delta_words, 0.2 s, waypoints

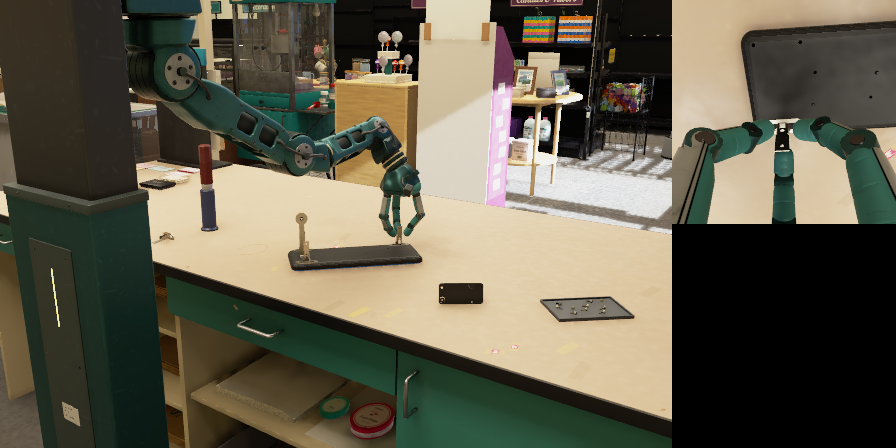R 151 483 1576, 0 100 0, -91 0 41, 21, tips 0 -19 152, 16 9 153, -16 9 153. Base. Camera 543, 0 28 96, 100 1 0

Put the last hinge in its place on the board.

R up 1 open 1t500500500i500500500m500500500 B500500500
